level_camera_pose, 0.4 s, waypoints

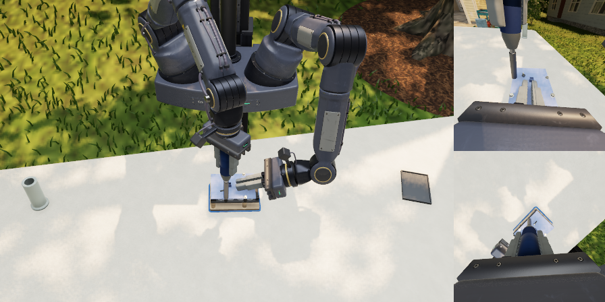R 2 750 723, 0 100 0, -77 0 64, 32. L 42 858 759, -94 34 5, 5 0 100, 7. Base. Camera 920, 0 69 72, 100 0 0
R501687431500600500423500564032 L510715440406534505505500600007 B500500500

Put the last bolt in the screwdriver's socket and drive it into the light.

R500689431500600500423500564000 L510715440406535505505500600009
